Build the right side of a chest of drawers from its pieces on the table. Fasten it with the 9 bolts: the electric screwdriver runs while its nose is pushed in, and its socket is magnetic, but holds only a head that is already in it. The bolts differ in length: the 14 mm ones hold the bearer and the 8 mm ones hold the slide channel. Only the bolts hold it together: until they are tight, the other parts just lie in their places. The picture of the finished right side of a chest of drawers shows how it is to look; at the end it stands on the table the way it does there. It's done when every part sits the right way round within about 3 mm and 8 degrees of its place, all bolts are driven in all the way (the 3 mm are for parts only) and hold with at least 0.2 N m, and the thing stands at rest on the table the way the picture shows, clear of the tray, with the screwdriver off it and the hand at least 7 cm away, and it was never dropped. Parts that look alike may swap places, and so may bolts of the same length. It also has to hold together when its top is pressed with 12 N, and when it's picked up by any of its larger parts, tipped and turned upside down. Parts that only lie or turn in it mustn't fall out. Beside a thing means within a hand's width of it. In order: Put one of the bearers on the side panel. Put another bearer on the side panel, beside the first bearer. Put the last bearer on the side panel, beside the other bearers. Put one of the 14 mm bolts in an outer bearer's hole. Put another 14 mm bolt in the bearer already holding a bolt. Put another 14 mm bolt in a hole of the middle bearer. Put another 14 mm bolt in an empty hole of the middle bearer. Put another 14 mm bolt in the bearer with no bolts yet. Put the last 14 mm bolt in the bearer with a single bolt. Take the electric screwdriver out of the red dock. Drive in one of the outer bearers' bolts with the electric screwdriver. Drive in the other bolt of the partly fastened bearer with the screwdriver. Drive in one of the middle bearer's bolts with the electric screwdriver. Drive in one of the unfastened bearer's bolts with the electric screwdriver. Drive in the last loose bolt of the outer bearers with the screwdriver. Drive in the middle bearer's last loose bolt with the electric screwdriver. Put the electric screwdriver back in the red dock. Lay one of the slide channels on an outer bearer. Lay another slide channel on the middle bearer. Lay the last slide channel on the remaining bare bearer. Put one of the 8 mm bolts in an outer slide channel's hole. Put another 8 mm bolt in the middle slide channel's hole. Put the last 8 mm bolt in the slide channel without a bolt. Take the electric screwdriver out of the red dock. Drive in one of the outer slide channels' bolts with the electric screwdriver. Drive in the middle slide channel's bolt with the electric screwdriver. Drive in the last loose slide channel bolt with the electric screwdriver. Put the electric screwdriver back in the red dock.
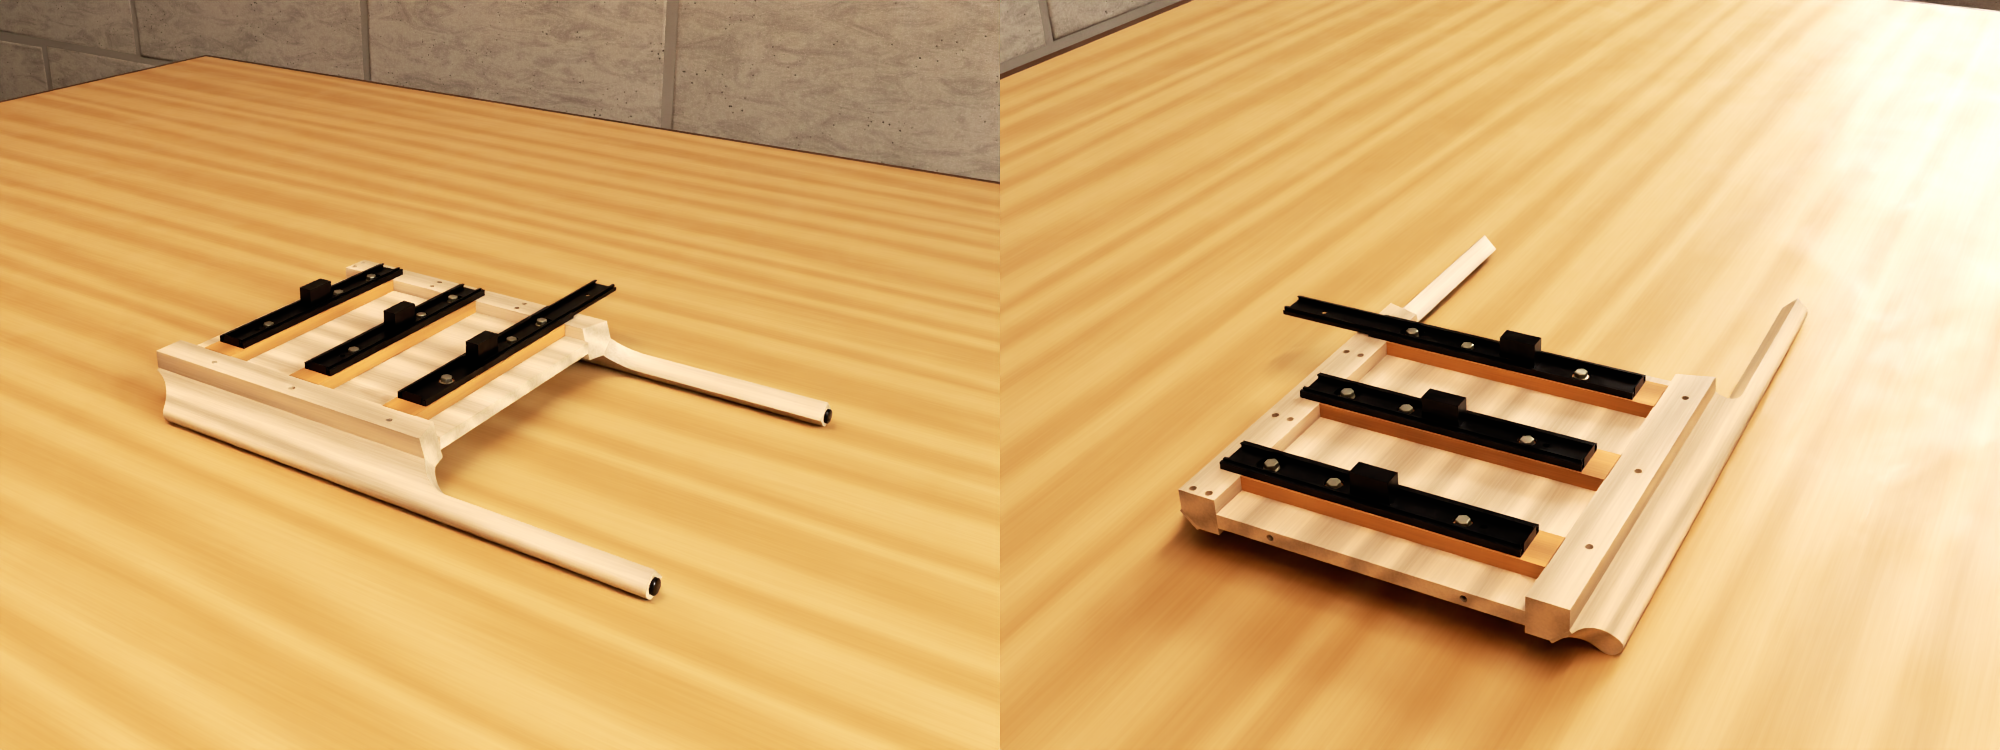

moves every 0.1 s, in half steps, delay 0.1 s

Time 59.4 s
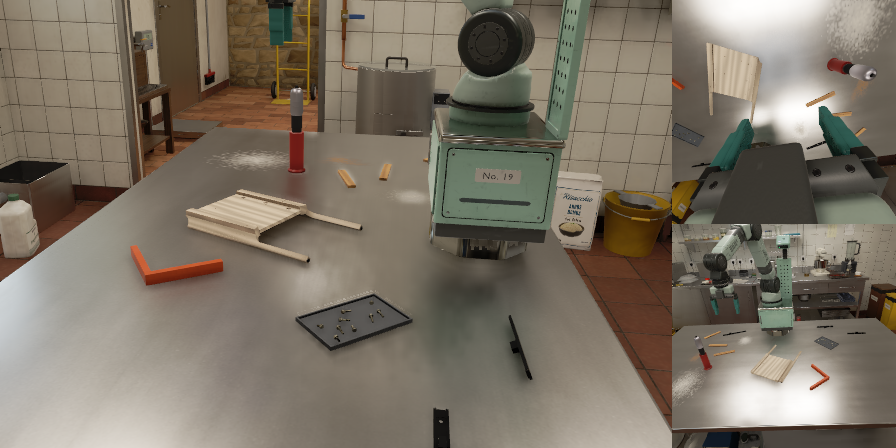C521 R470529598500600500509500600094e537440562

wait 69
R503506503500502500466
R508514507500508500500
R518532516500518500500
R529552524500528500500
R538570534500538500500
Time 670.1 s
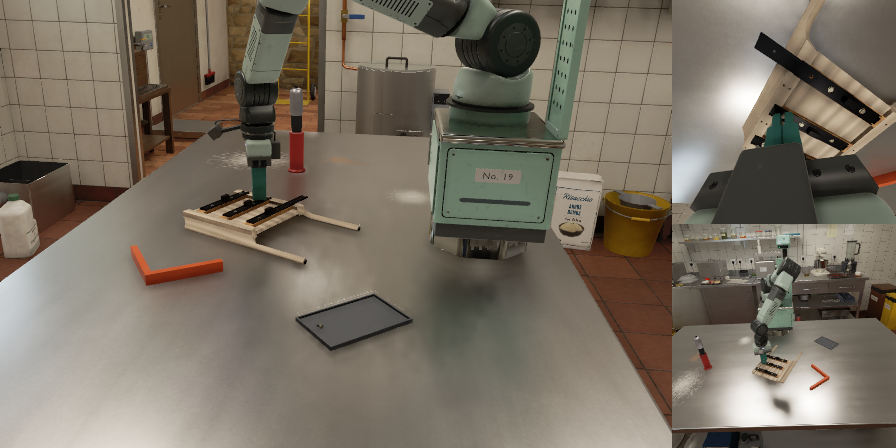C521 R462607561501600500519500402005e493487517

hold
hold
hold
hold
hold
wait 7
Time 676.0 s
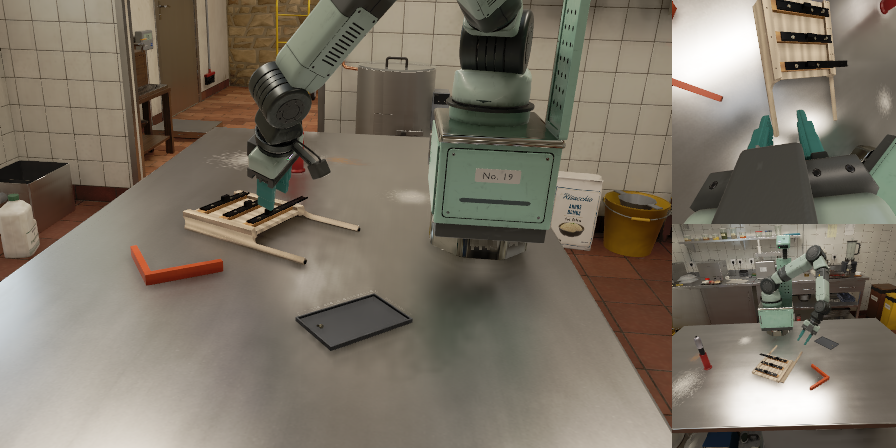C521 R476586502487584553539455580036e539477470

R521504448526436472500e540520470
R521504448527438470500
R521506448530438469500
R517508446530438469500
R518510443532440468500
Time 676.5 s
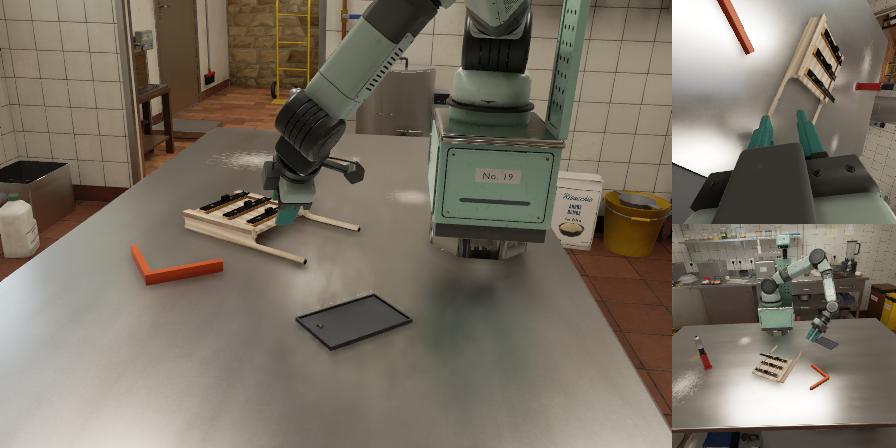C521 R482587488475574562475433570036e548482464

R518512445534442468500
R518514443537442467500
R519516445537444467500
R520518443537446465500
R523522442539448466500
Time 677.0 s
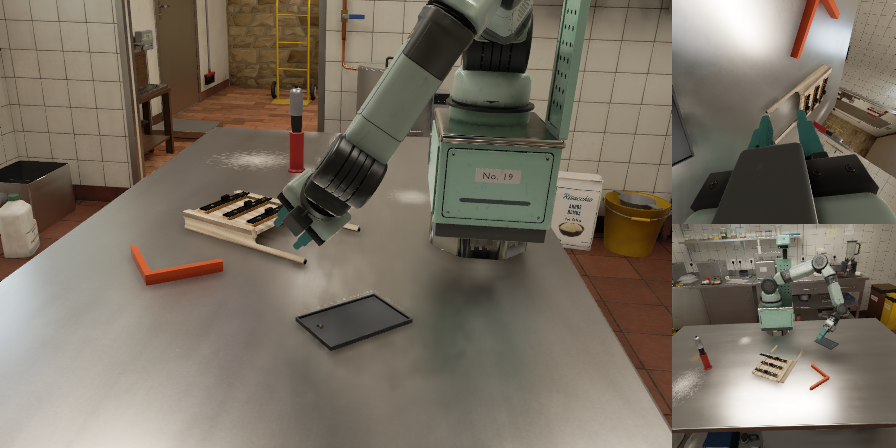C521 R486590474462563568432431526036e554489459

R523526440543448467500
R523528440545448468500
R524532439546450466500e523562481
R526534439547450467500
R525536441547454469500
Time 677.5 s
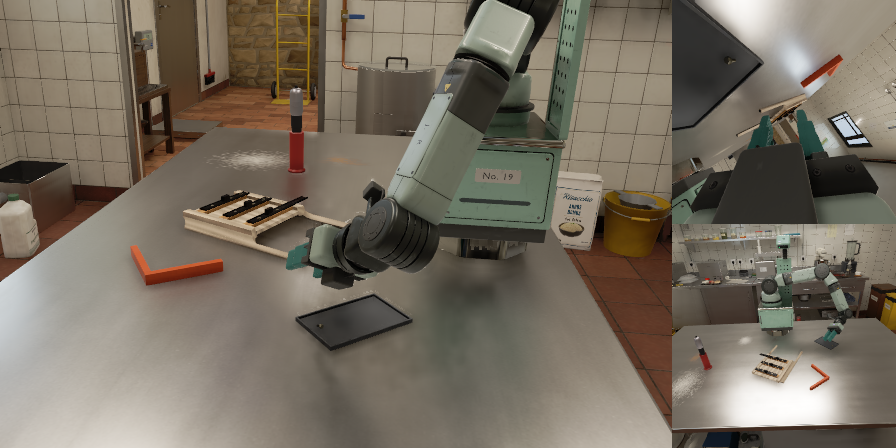C521 R493598457446549569416462461036e558503454

R527544442548458472500
R522544449541466478500
R517534464530474484500
R507518481517484490500
R505508493
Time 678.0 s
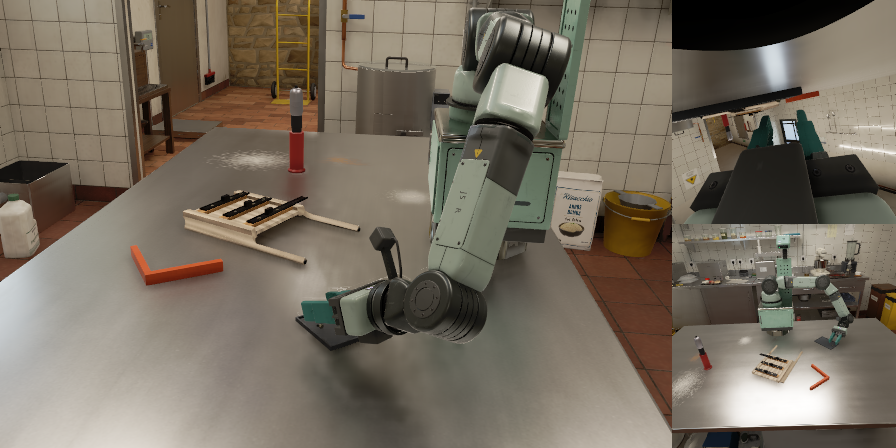C521 R499607445434537565429499429036e562521451

hold
hold
hold
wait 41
R500500500500500500495
R500502500
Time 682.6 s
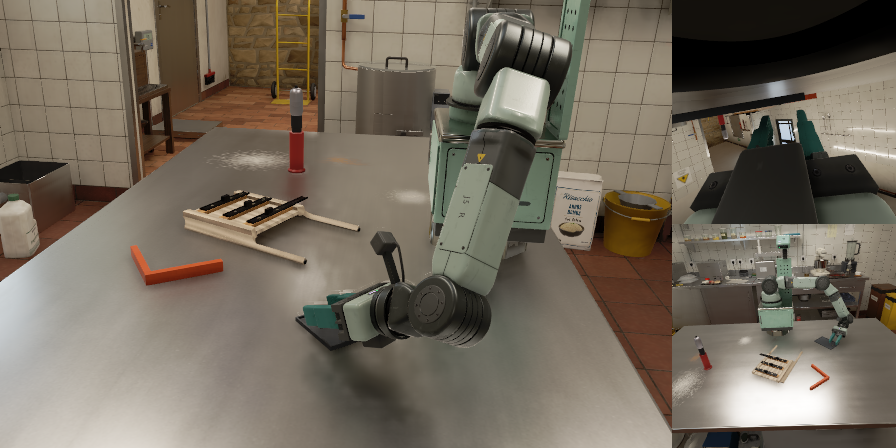C521 R499608444433537565431500428036e562522451

R500502500500498500495
R502504501500498500495
R503504499500498500500
R502504501501498498495
R500502500501496498500
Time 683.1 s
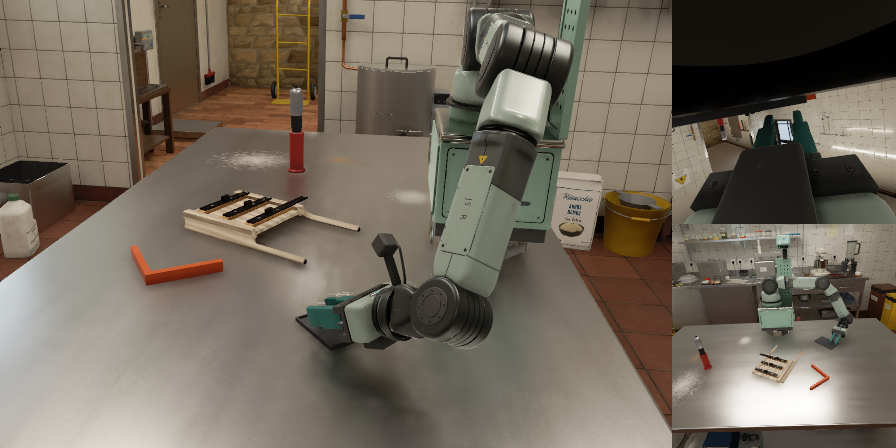C521 R499609444433537564432500427021e563523451

R500502500500496500495
hold
R502502501500498500496
R500506500
R500508500
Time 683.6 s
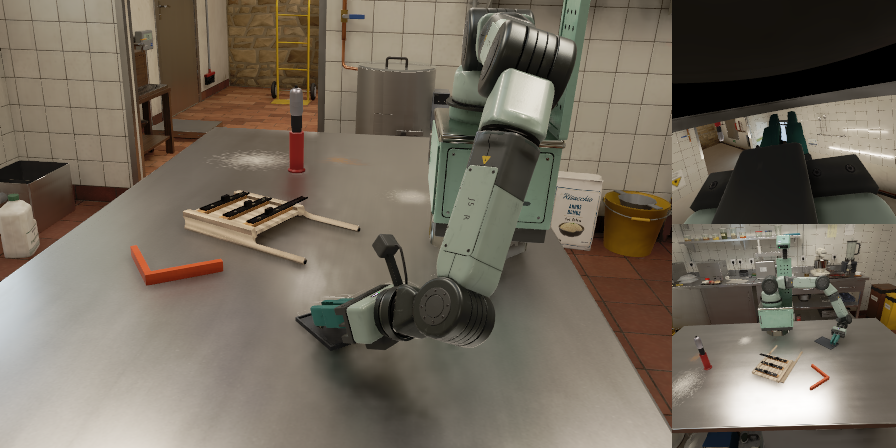C521 R499609444431538562433501425012e563522451

R500510500
R500510500
R500508500
R500506500
R500504500
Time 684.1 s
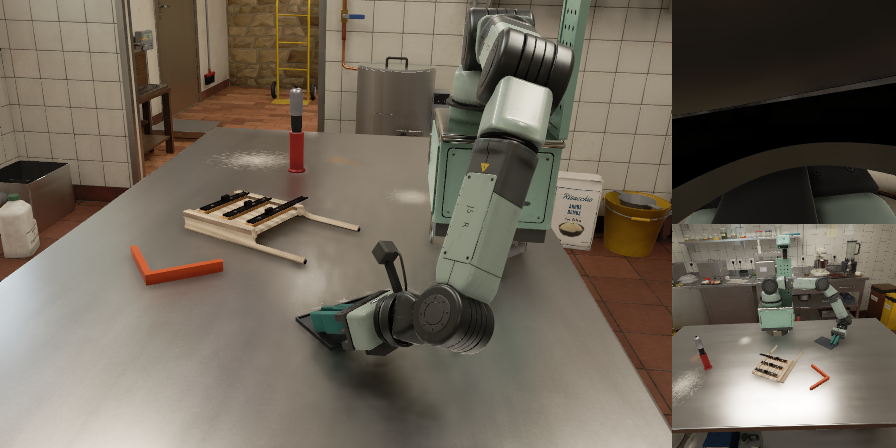C521 R499612444431538562433501425012e563524451

R500504500
R500506500
R500506500
R500500500
hold
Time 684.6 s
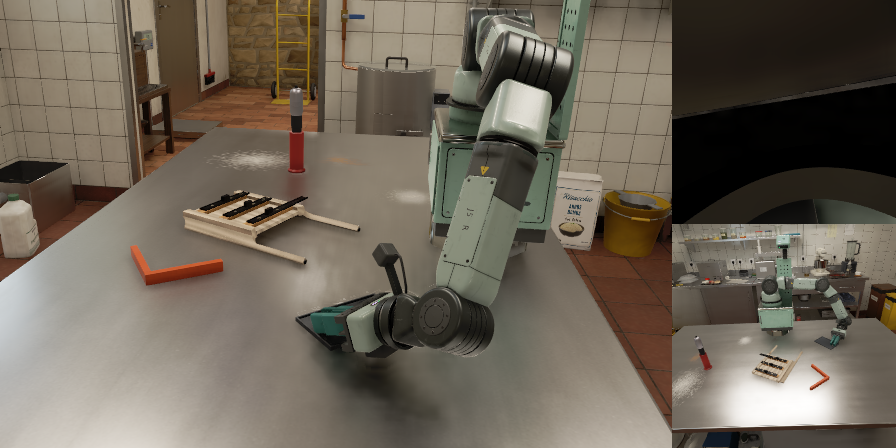C521 R499612444431537562433501426012e563525451

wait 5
R500500500500500500497
hold
hold
R500500500500498500497
hold
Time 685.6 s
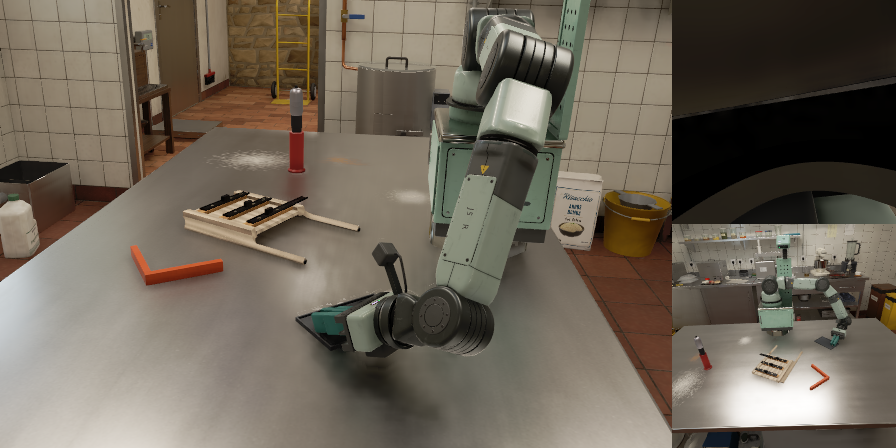C521 R499612444431538562433501425008e563525451

hold
hold
hold
R500500500500500500508
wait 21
R500492500500500500505
R499480502
R492466516503502493500
R476456538504504478500
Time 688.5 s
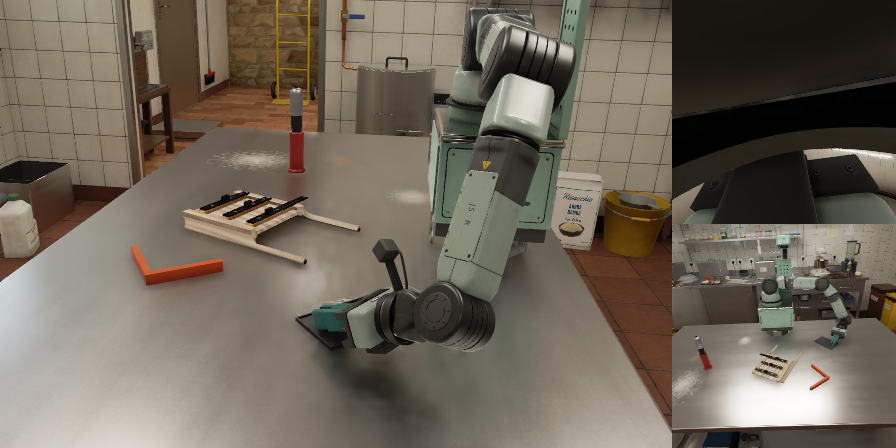C521 R499610445430538561434501425005e564523451

R463450561504504467500
R456450573505504461500
R455454581504502457500
R455458586503500454500
R458462589499498452500
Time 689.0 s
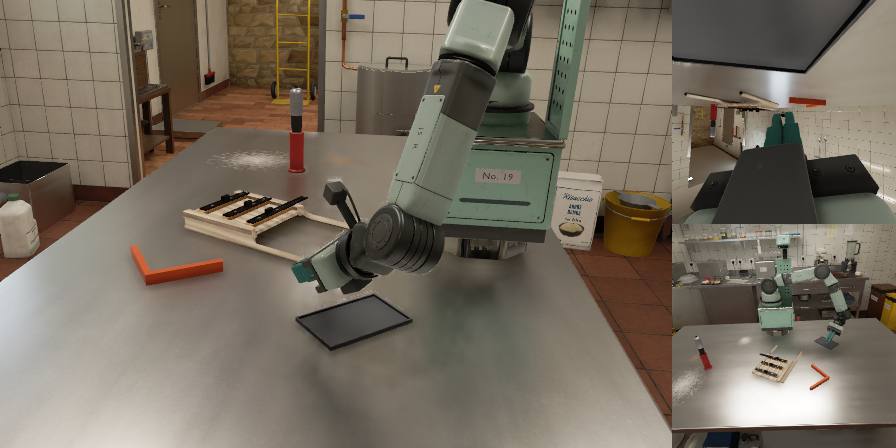C521 R490598460445553565436523427005e550499457

R462466590496498455500
R462472597493496457500
R465478600491494458500
R467482599486492458500
R472486599484490459500
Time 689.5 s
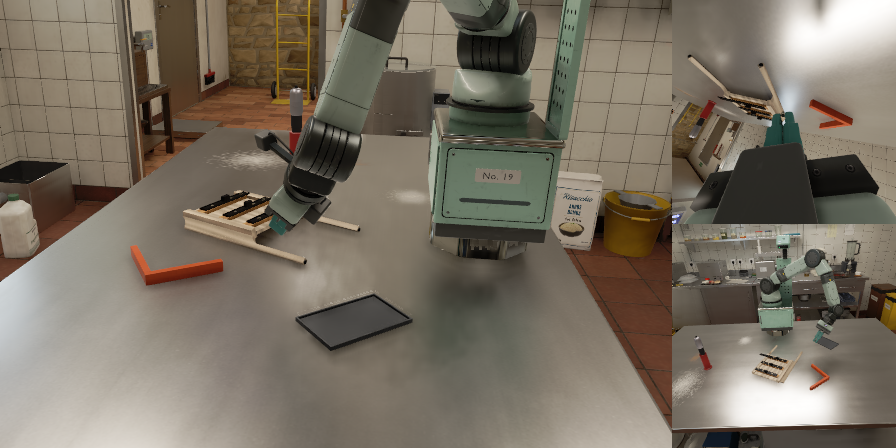C521 R480590484469573561453543423005e529477476

R476490598482488463500
R483494597479486466500
R484496601476484469500
R485502604474482473500
R490510601473480476500
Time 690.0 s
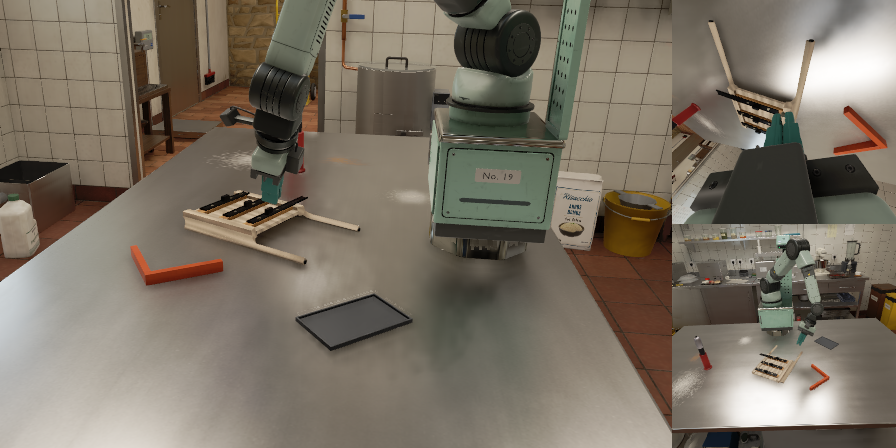C521 R474588511490589544477541412005e513464505

R497516600471480480500
R501522601470480484500
R501528601468480488500
R505534597469480492500
R509538585473480498500
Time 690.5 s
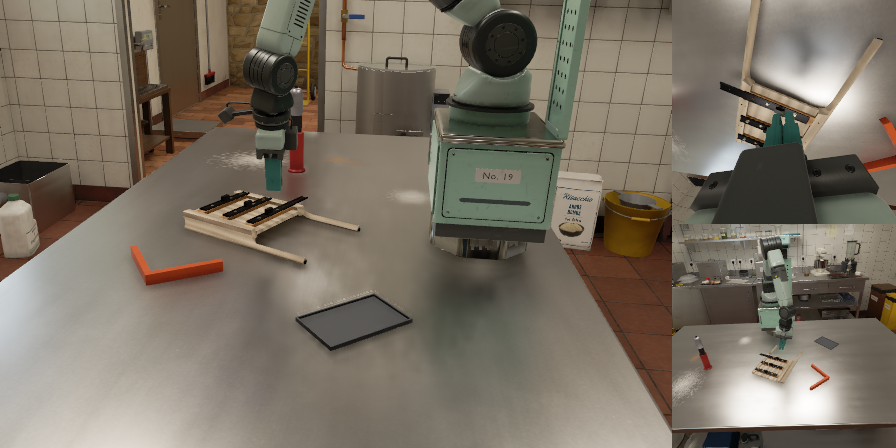C521 R473593537500598518500518402005e505461541

R510536566478484500500
R508526546485490500500
R504516527
R502506512497498501500
hold
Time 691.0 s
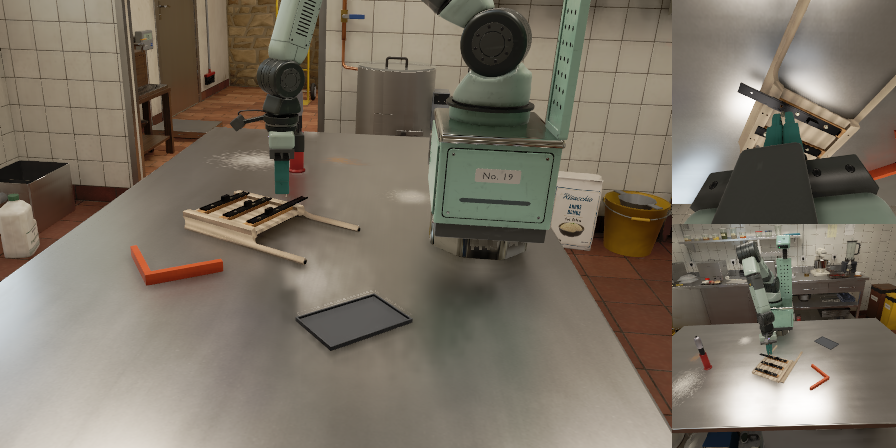C521 R475600552500600500512500401005e505467565

hold
hold
hold
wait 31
R500504500
R500508500
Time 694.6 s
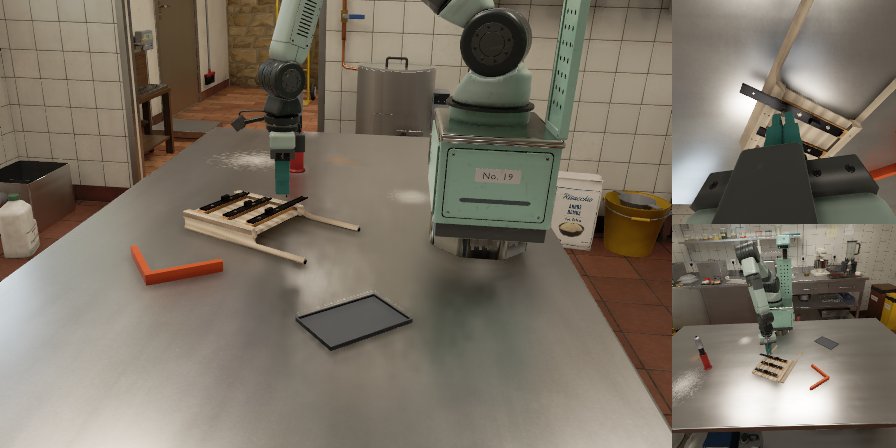C521 R475600553500600500512500401005e505467566

R500510500
R498510499
R498510499
R498510499
R500510500
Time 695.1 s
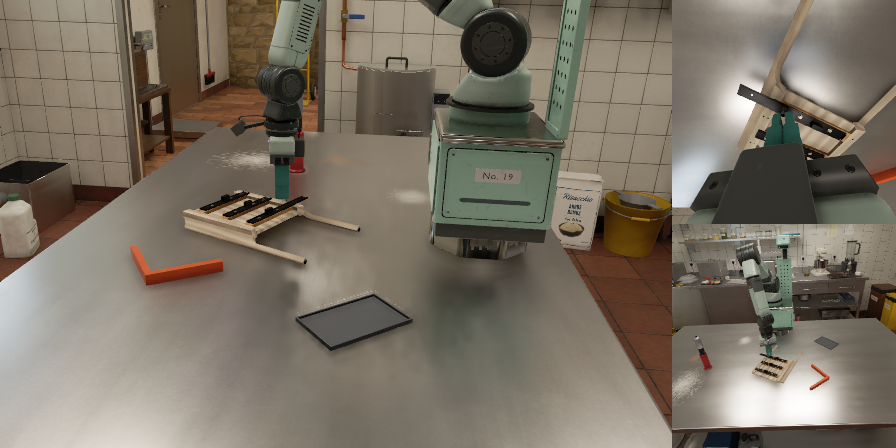C521 R475603553500600500512500401005e503469565

R500512500
R500510500
R500508500e495504491
hold
R500504500
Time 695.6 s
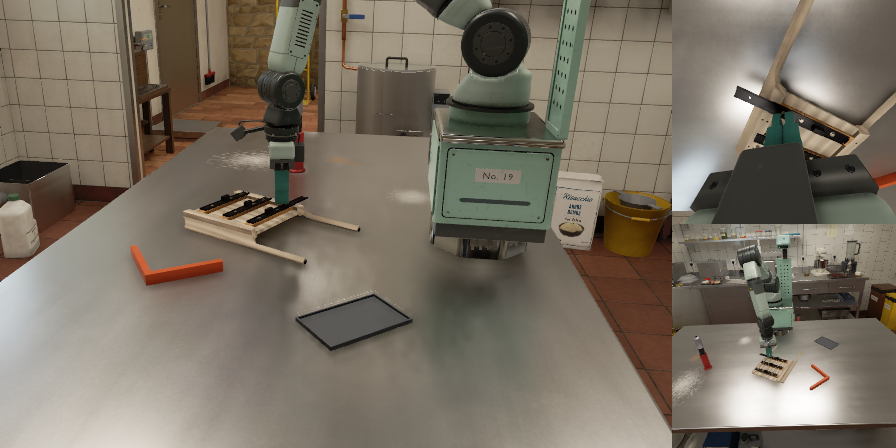C521 R475605553500600500512500401005e502470564

R500504500
R500506500
R500506500
hold
R502504501
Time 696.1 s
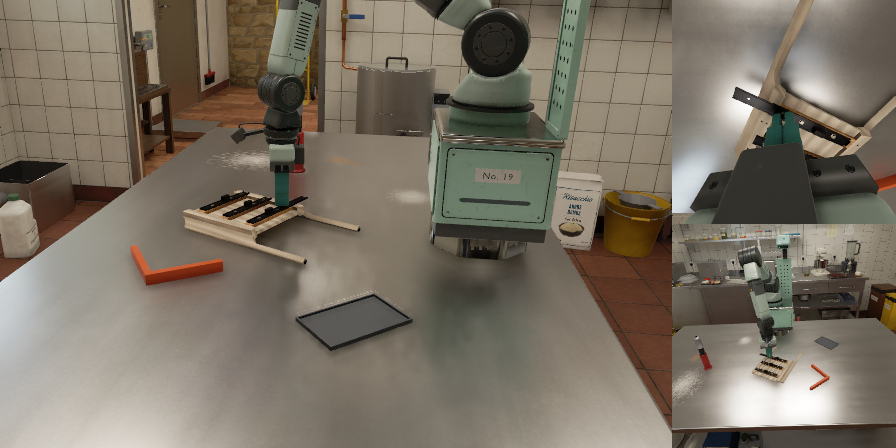C521 R475607553500600500512500401005e501471563

R502506501
R500500500
R500498500
R500498500500500500505
hold
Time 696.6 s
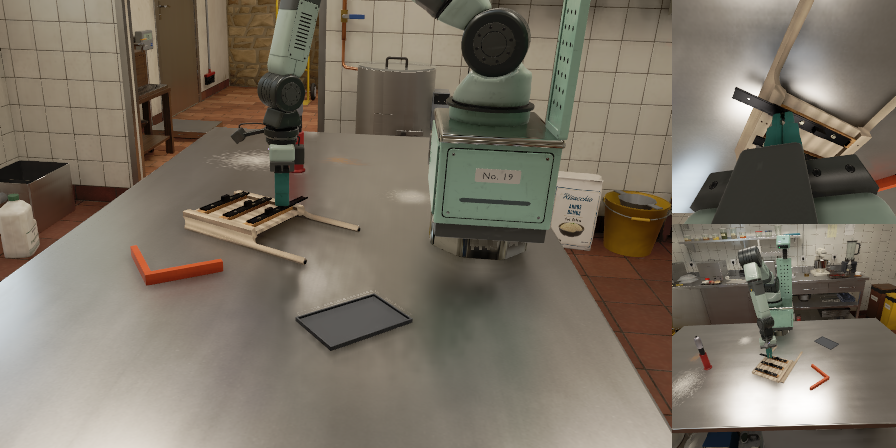C521 R475607553500600500512500401005e501471563

R500500500
hold
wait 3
R499502497
hold
R501502498
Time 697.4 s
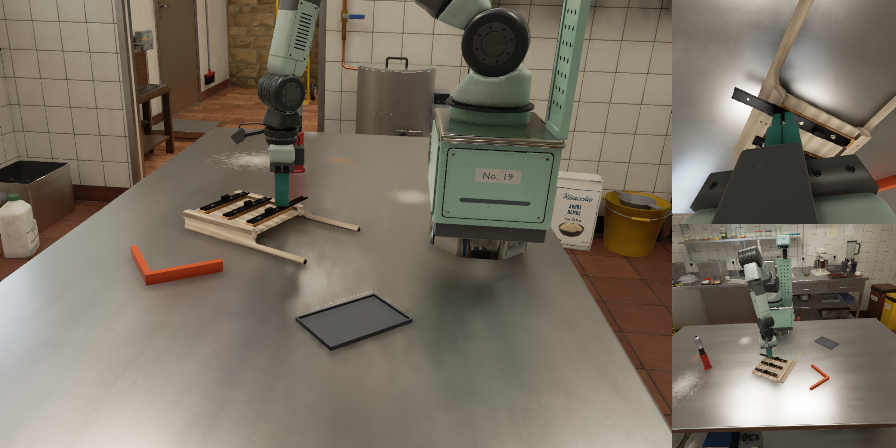C521 R475607553500600500512500401005e501471563

hold
R502502501
hold
R502502501
hold
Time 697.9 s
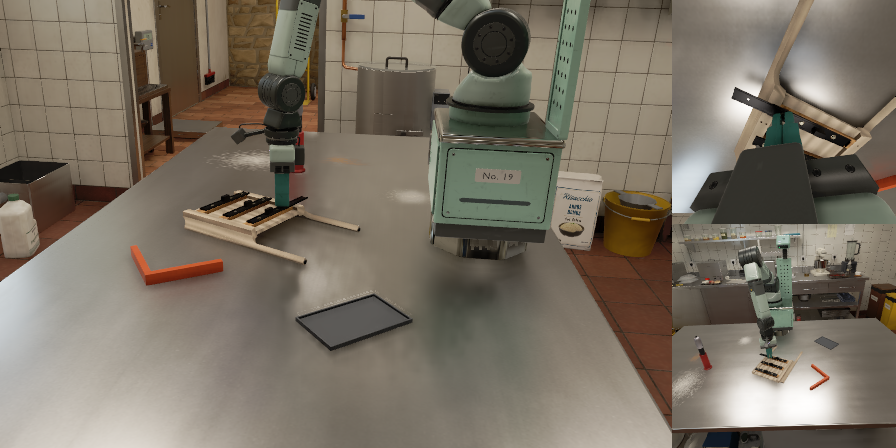C521 R475607553500600500512500401005e501471563

R500502500
hold
hold
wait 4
R501502498500492500500
R501502498500480500500
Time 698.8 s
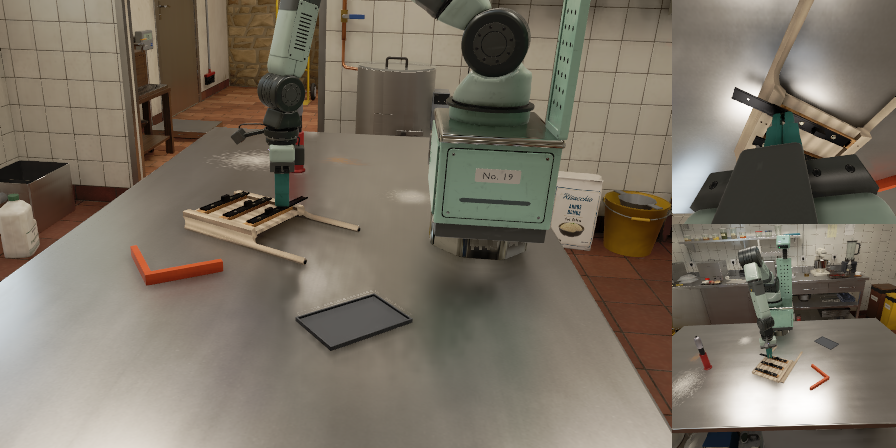C521 R475607553500600500512500401005e500471563

R501502498500472500500
R501502498500472500500e502508522
R500502500500492500500
R499504502498518499500
R499504502498536499500
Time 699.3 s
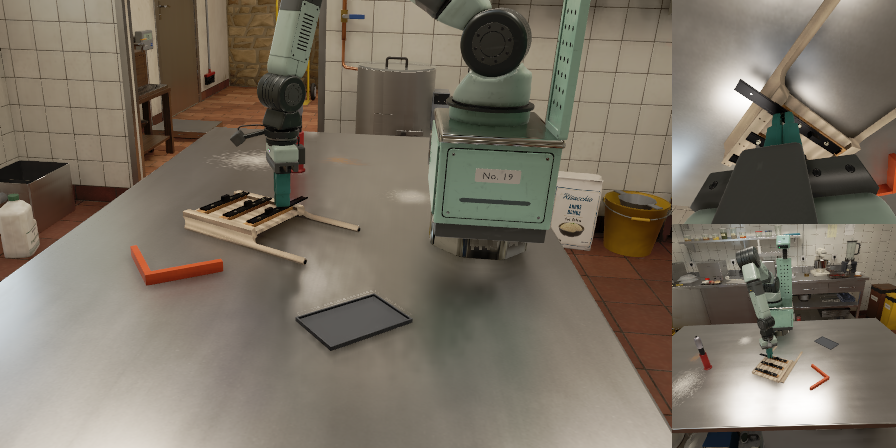C521 R475607552500600501529501404005e501472566

R500502504500540500500
R501502503502542501500
R501502503500542500500
R501502503500540500500
R501502503501540498500
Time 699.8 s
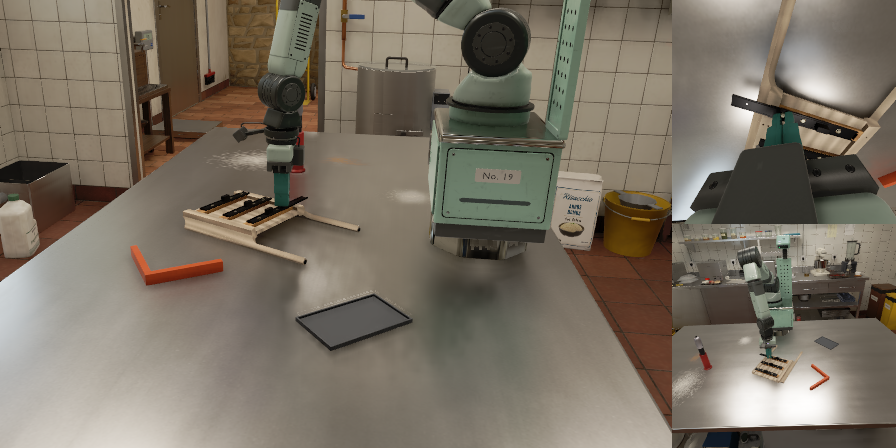C521 R475607553500600500494500400005e501472564

R503502503501542498500
R503502503500542500500
R501502503500540500500
R501502503501542498500
R501502503500542500500
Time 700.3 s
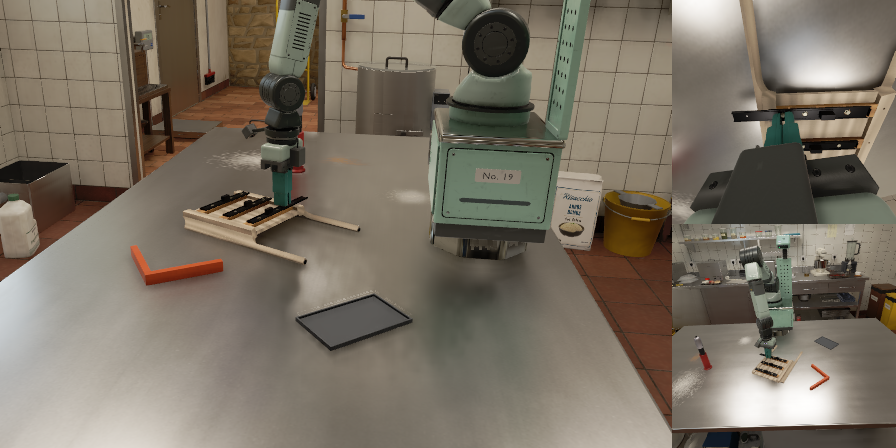C521 R475607554500600500459500409005e500471562

R501502503500540500500
R502502501500528500500
hold
R500502500500504500500
hold
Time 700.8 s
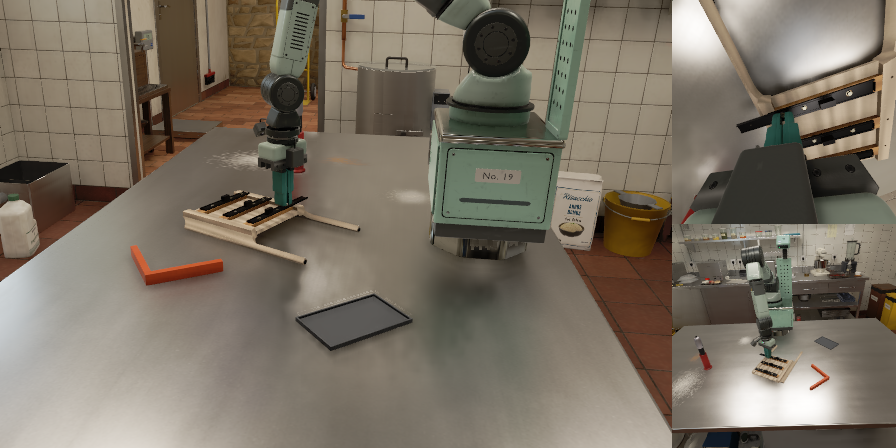C521 R475607554500600500435500424005e500471560

hold
hold
R500504500500502500500
R500504500500518500500
R502504501500532500500
R502506501502540501500
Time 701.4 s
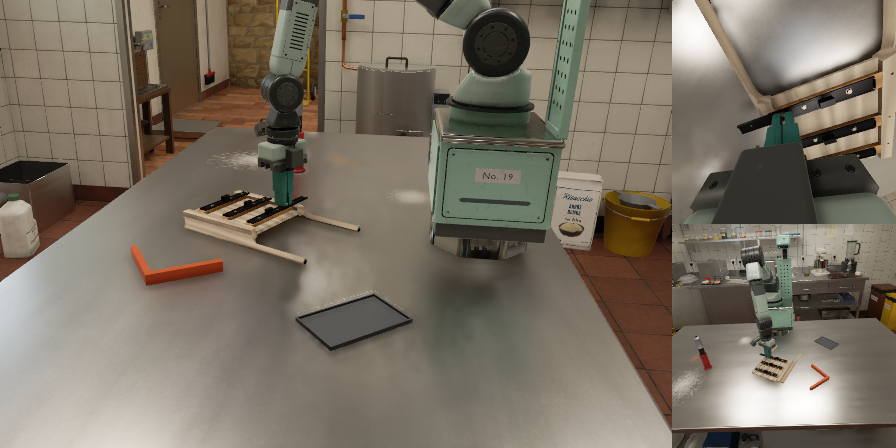C521 R475607555501600500431500428005e500471560

R501506503502540501500
R504504501500542500500
R504504501500542500500
R504504501500540500500
R504504501500540500500
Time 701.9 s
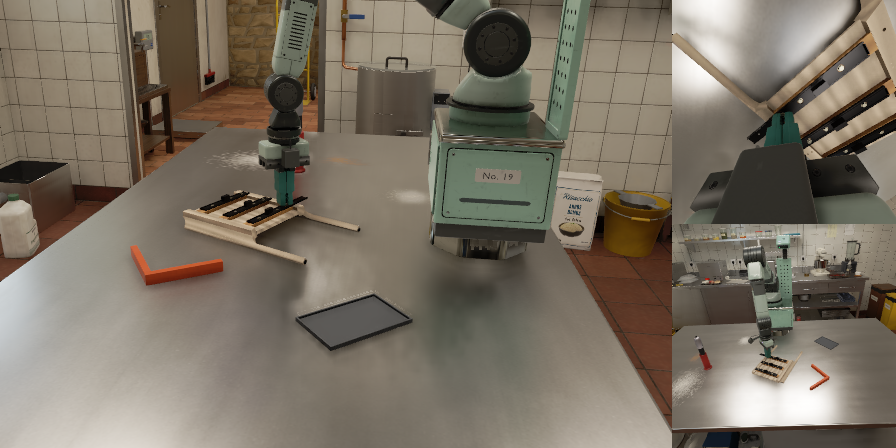C521 R476607555501600500409500458005e500470557

R504504501500542500500
R504504500500542500500
R504504500501542498500
R504504500501540498500
R504504500500540500500
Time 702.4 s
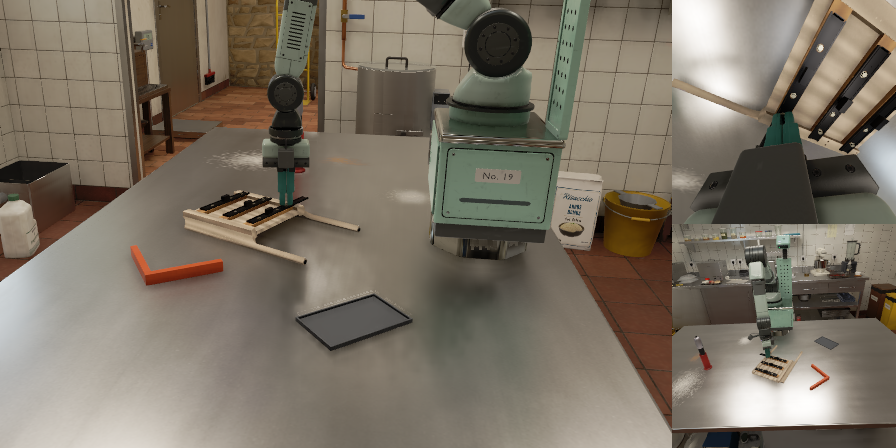C521 R477607555500600500400500494005e500470555

R504504500500540500500
R504504500501542498500
R503506499501540498500
R503506499500542500500
R505506498500542500500
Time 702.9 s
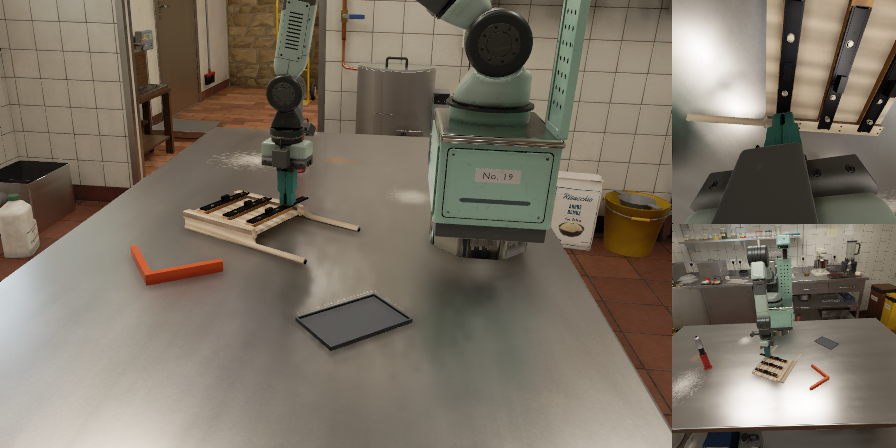C521 R477607555501600500405501530005e499470553

R505506498500540500500
R505506498500540500500
R505506498501542498500
R503506499501542498500
R503506499501542498500
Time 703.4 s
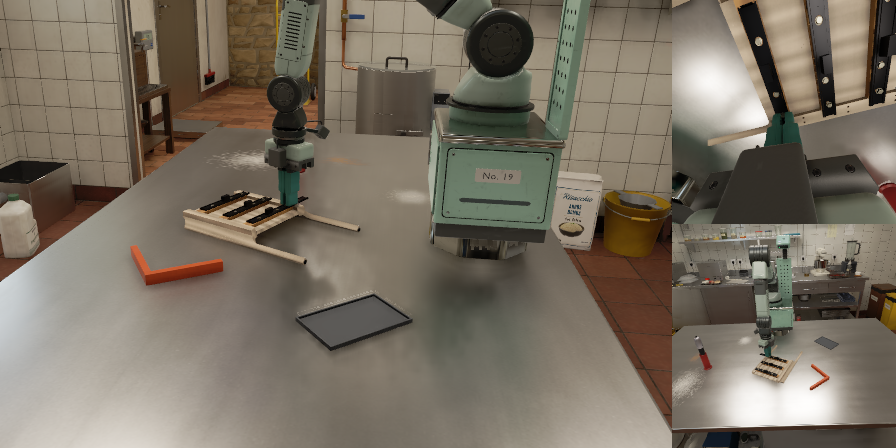C521 R478607555500600500422500563005e499469551

R504506500500540500500
R503506497500540500500
R503506497500542500500
R503506497501542498500e494506483
R503506497499542497500
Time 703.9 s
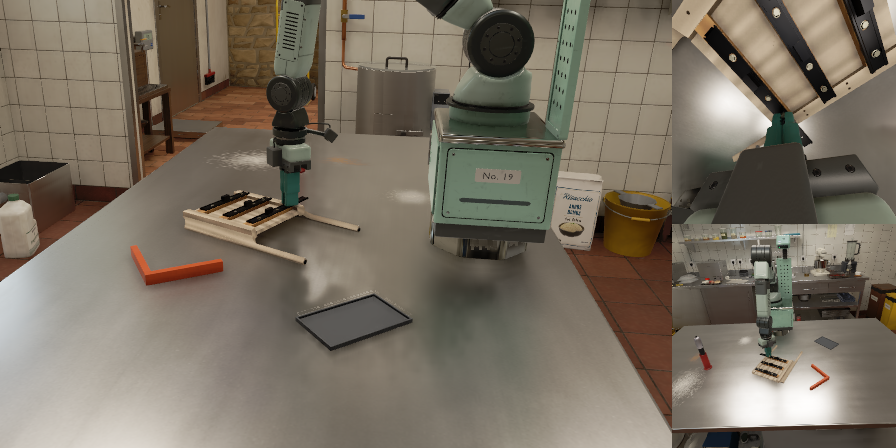C521 R479607554500600500451500587005e499469549

R501506496498540499500
R501504496500542500500
R501504496500542500500
R501506496500542500500
R501506496498540499500
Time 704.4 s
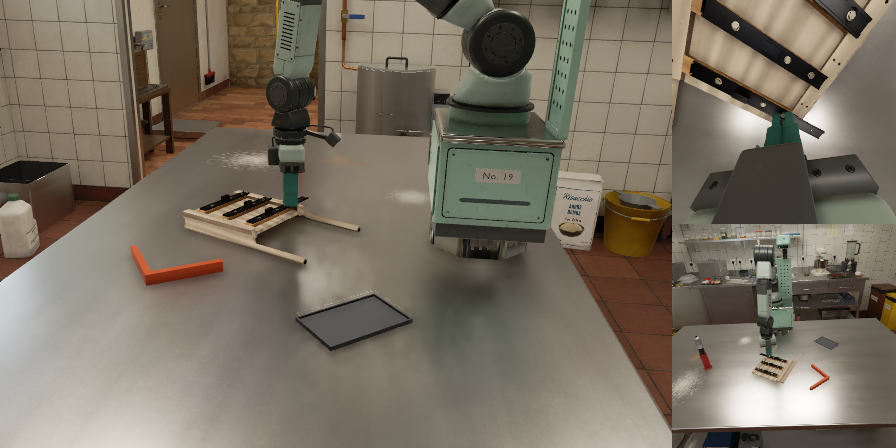C521 R479607553500600500486500599005e499469546

R500504496499540497500
R500504496501542498500
R500504496500542500500e495506479
R500504496500540500500
R500504496500540500500
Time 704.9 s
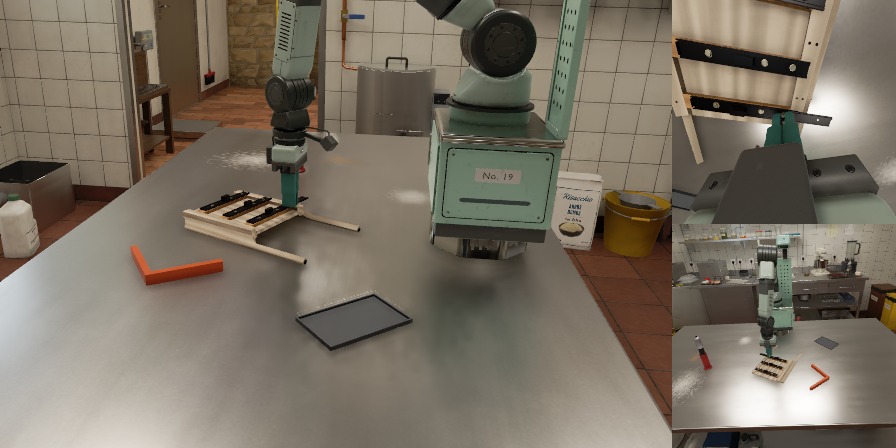C521 R479607553500600500523500597005e499470542

R500504496500540500500
R500504496498542499500
R499504497498542499500
R499506497498542499500
R499506497500540500500
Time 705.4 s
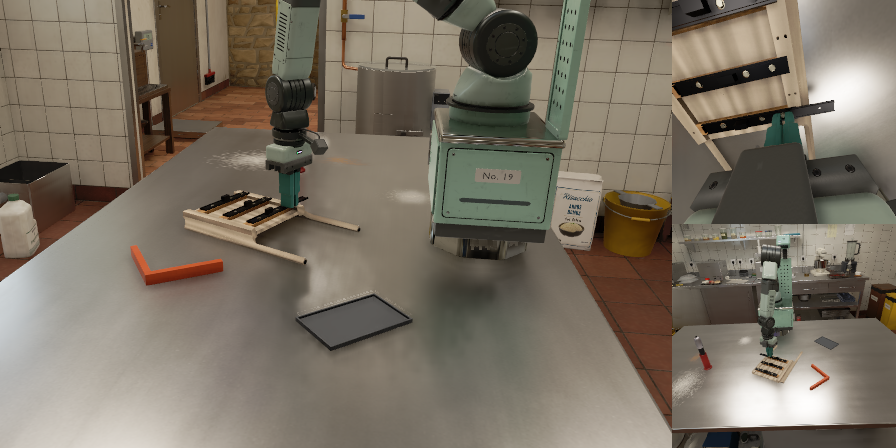C521 R479607552500600500557500582005e498470538

R499506497500540500500
R499506497500542500500
R499506497500542500500
R499506497501542498500
R499506497499540497500
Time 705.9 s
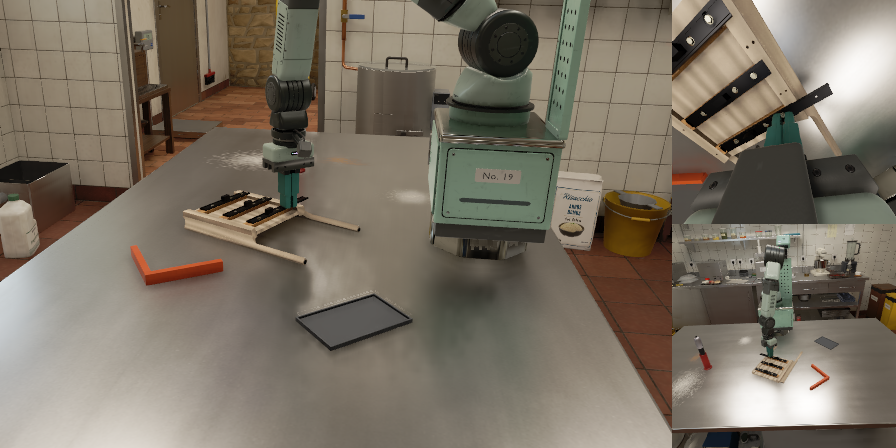C521 R478607551499600500583500556005e498471533

R499506497498540499500
R498506499500542500500
R498506499500542500500
R498506499500540500500
R498506499500542500500
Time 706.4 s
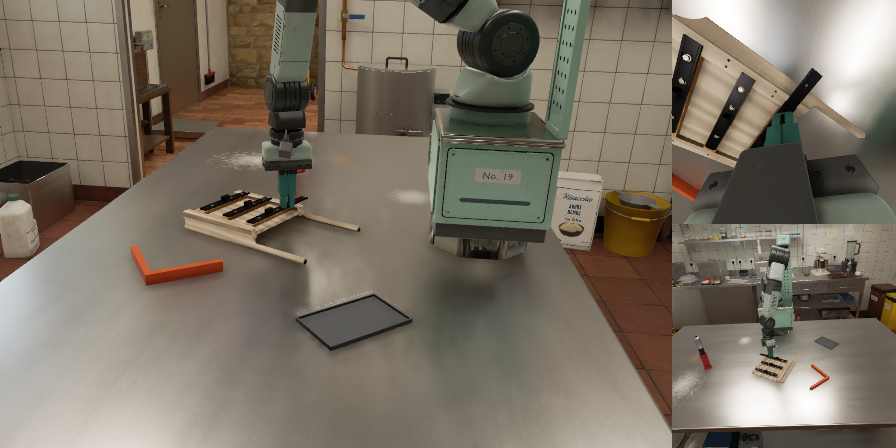C521 R477607551500600500598500522005e498473528

R498506499500542500500
R498506499498540499500
R497506501498542499500
R497506501500542500500
R497506501500542500500e496514477
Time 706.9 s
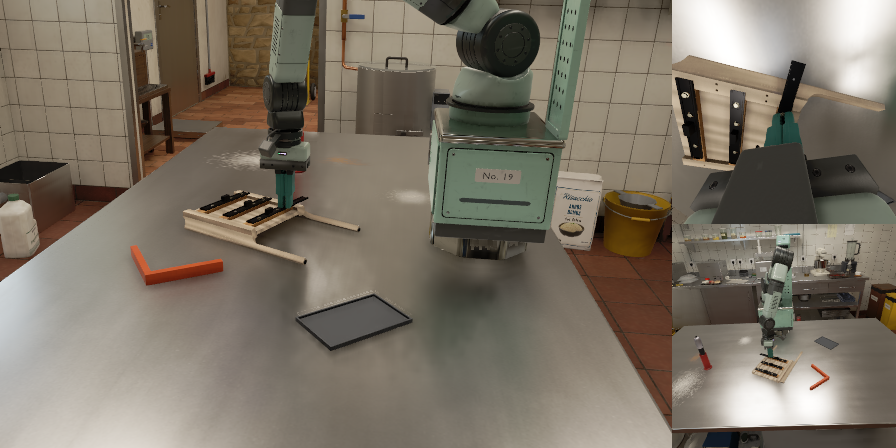C521 R477607551500600500599500485005e498474524

R497506501500540500500
R499506502501540498500
R499506502500542500500
R499506502500542500500
R497506501500542500500
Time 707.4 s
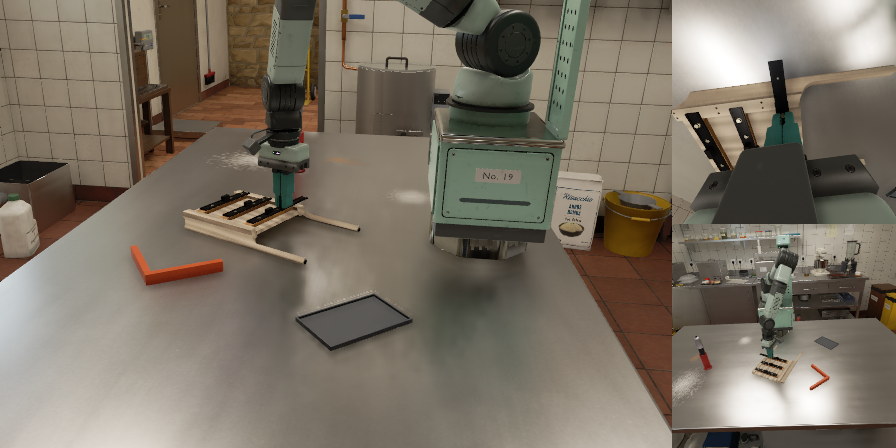C521 R476607551500600500586500450005e498477519

R497506501500542500500
R498506499500542500500
R498506499500540500500
R498506499500542500500
R498506499500542500500
